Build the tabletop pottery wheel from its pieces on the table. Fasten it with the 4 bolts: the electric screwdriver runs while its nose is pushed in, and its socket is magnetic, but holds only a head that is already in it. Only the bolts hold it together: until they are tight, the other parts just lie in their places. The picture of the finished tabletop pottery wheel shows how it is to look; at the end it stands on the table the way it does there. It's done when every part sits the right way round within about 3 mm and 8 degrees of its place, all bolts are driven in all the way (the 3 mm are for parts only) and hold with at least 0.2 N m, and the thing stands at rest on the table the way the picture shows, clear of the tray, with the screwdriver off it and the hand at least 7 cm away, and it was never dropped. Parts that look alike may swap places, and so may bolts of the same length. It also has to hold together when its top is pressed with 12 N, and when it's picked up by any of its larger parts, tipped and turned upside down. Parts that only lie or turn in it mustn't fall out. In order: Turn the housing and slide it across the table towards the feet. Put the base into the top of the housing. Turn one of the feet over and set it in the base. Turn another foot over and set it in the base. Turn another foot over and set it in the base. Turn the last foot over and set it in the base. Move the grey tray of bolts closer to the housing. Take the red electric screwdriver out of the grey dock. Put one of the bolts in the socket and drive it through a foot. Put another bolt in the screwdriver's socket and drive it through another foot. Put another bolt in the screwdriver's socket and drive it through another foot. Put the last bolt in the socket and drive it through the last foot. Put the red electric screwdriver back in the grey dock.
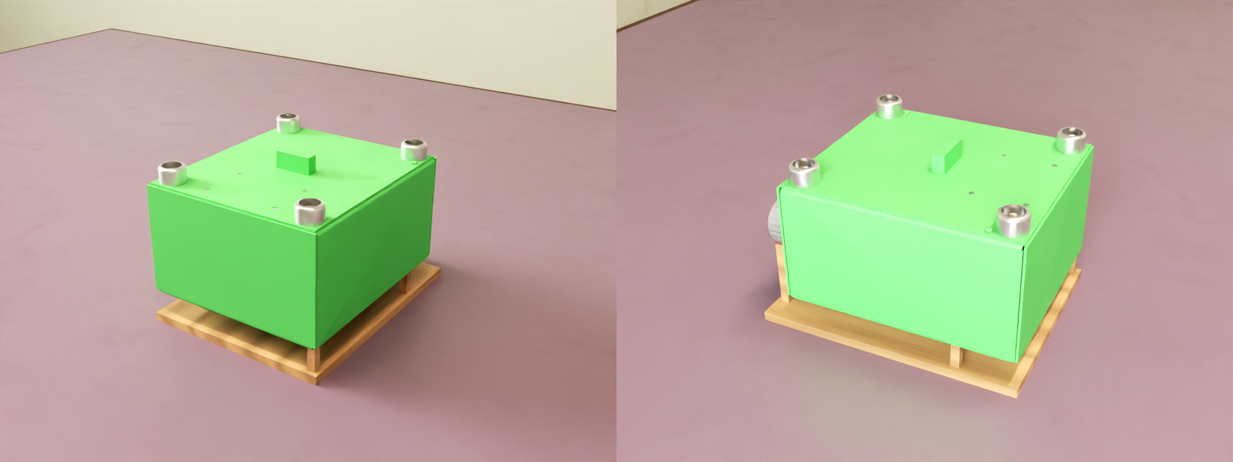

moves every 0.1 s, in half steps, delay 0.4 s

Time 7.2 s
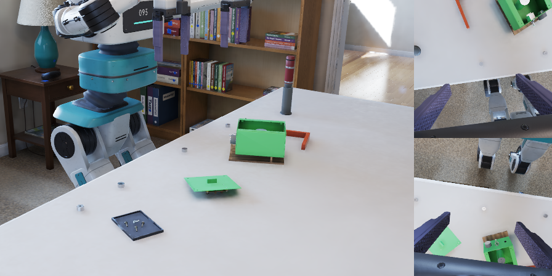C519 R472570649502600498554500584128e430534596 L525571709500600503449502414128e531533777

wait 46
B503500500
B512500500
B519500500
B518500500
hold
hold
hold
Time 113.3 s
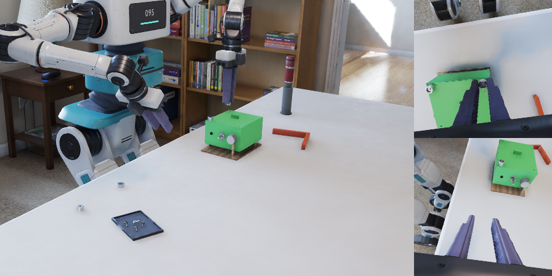C519 R467616612532578553584502446034e373553587 L517616680499600495551505586017e526509746

R447536427463500522500
R456530437468500519500
R469520453477498514500
R481512468484498510500
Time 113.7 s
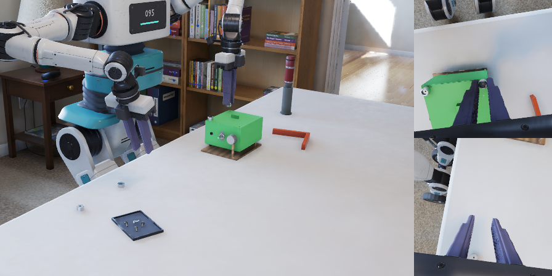C519 R454626594515596525584502446034e371553588 L518617681500600497551503586017e526510745

R490506484
hold
hold
hold
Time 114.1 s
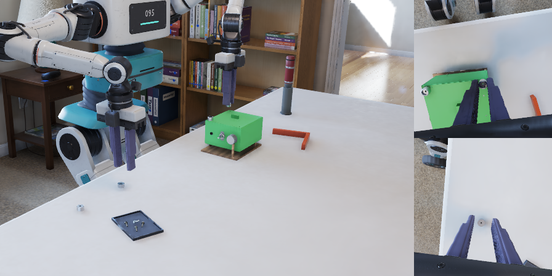C519 R444633580500600501584500446034e371553588 L518617681500600497551503586017e526510745

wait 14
L501502499
L503502497
L503506497
L504508496
L507508496
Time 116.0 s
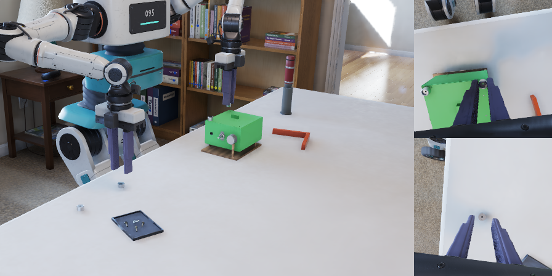C519 R443634578499600499584500446034e371553588 L518617681500600497551503586017e526510745

L507508496
L506508497
L504506499
L501504499
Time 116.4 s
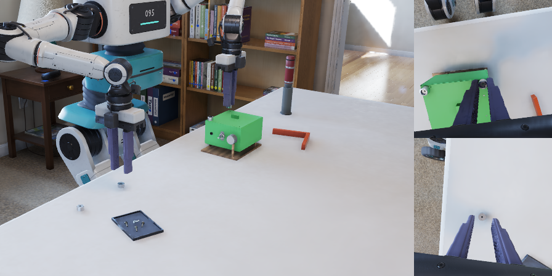C519 R443634578499600499584500446034e371553588 L518618680500600497551503586017e527511744

L499504499501500501500
L499504499
L500504500e507512502
L500504500e511516506
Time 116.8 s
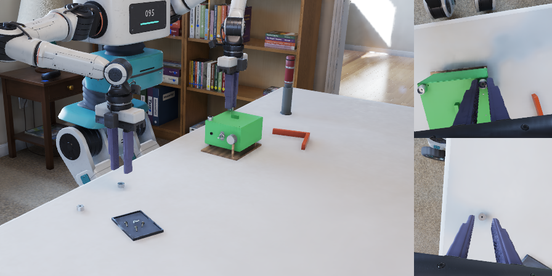C519 R443634578499600499584500446034e371553588 L520620680500600497551503586017e527512744

hold
L500502500
hold
hold
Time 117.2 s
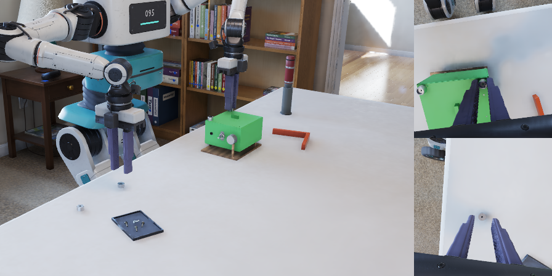C519 R443634578499600499584500446034e371553588 L519621679500600497551502586017e528513744

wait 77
L501502499500500500515
L501502499500500500513
hold
L500502500
hold
R500504500 L500496500
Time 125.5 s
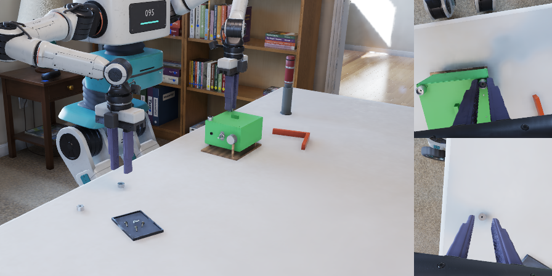C519 R443634578499600499584500446034e371553588 L519621679500600497551503586017e529515744

R500510500 L500492500
R499520501 L499486501
R497528500 L500480503
R499532499 L501480501
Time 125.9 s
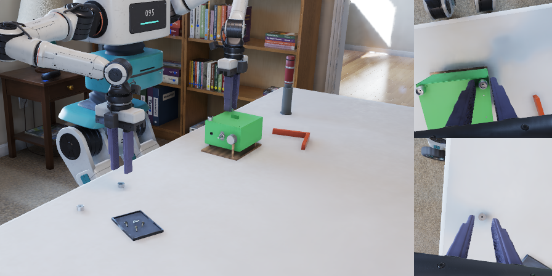C519 R443634578499600499584500446034e371553588 L519621679500600497551503586030e529515744

R500532500 L500484500
R500526500499500501500 L500490500
R500516500e506496497
R500508500 Le501504501
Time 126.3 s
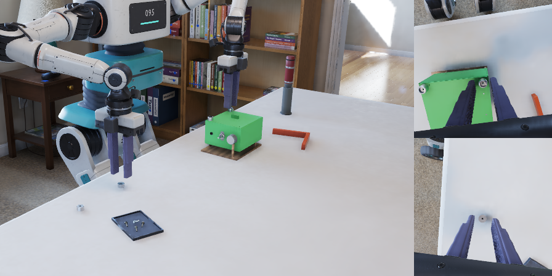C519 R443639578499600499584500446034e372554588 L519618680500600497551503586030e528513746

hold
hold
R500498500500500500466
hold
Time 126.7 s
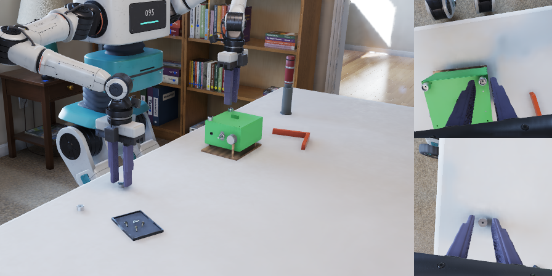C519 R443643578498600499584501446034e373554587 L519616680500600497551503586030e528512746

L500500500
hold
hold
hold
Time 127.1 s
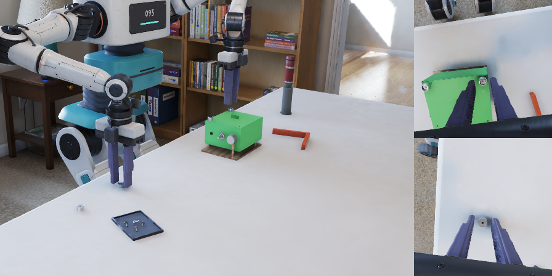C519 R443644578498600499584501446034e373555587 L519616680500600497551503586030e528513746

hold
hold
hold
hold
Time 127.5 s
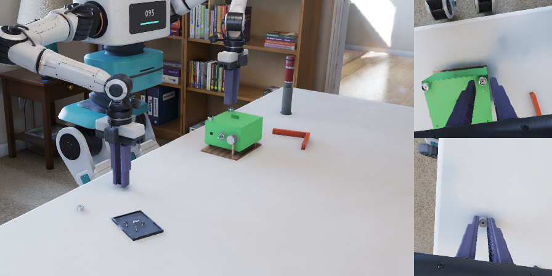C519 R443644578498600499584501446017e373555587 L519616680500600497551503586030e528513746

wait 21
R500494500 L500498500497500500504
R499484499 L499496499493500504500
R503468503501500499500 L496492498483500511500
R510454510504500496500 L493488498471500516500
R518446524512500492500 L492482500463500522500
R527444540520500489500 L489476497456500526500
R538448555527500485500 L487474495451502530500
R553456573536500480500 L486470497450502531500
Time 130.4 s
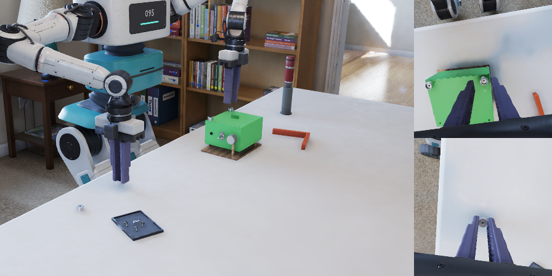C519 R443640578499600499584500446017e372554588 L519615679496599491550510586034e530514752

R559462585539500477500 L487468498450500531500
R559462588540500476500 L490468498450500531500
R559458588540500476500e509498497 L490466501450500531500
R559456585542500477500 L491464503450500531500
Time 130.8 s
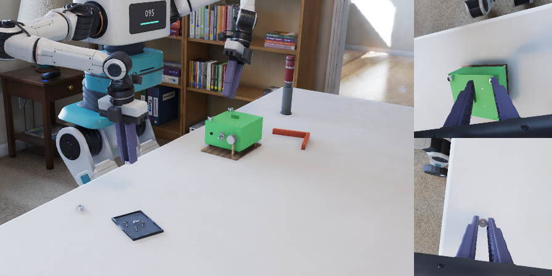C519 R451627589509598516584501446017e371552588 L516608678475586455544552574034e534529782

R557456583542500477500 L493466504450500531500
R555454581540500476500 L491466505448500530500
R556452579540500476500 L490466504451500527500
R557456581540500476500e521514493 L489470500457500524500
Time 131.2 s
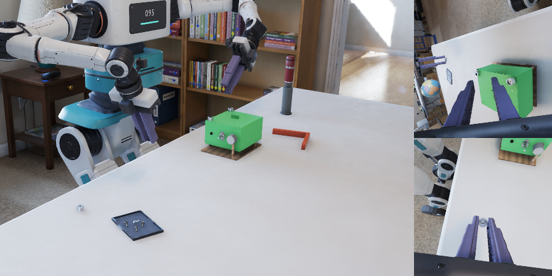C519 R462619606524588541584502446017e372552588 L514601678459559430530581551034e532543797

R558458578540502476500 L488474490467502520500
R555456578540502476500 L484480477477502514500
R552454580540500476500 L480488470487500507500
R550454579540500476500 L477498470
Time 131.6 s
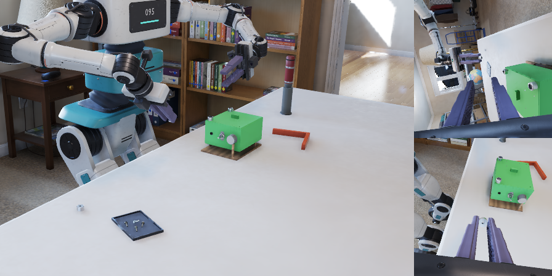C519 R474608624538566565585503447017e376555587 L512592680451519415509598517034e526558805

R549454575536500477500 L481500474
R546458569532500481500e544544502 L488500481e509498486
R542466562524500485500 L493500490
R538478555517502489500
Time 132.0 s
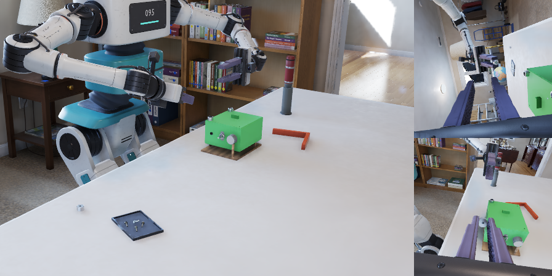C519 R487599641548535581585504448017e382561586 L509588676450498414499600498034e526566802

R533486546511502495500 L499500499
R525494537
R518496527
R511498517
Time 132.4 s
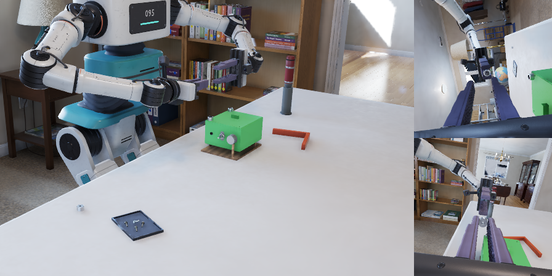C519 R497590656550508586586503449017e392570586 L506588671450497414498600498034e528567799

R507500510
R503500503
hold
hold
